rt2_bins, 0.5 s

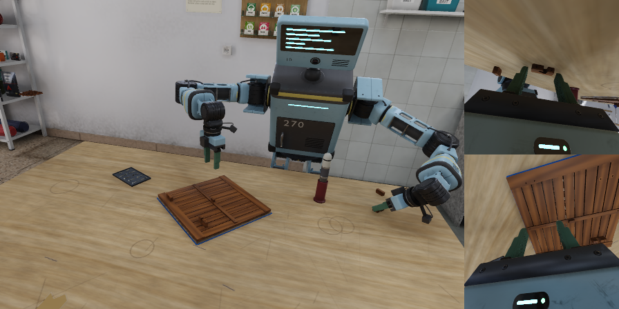R 482 -340 134, 0 0 -100, 66 76 0, 58. L 417 320 22, -51 -49 -70, 69 -72 0, 54. Base. Camera 1491 -34 646, -89 -20 -41, -24 97 4

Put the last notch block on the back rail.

0 128 128 128 128 128 128 121 129 128 125 128 128 128 177 128 128 128
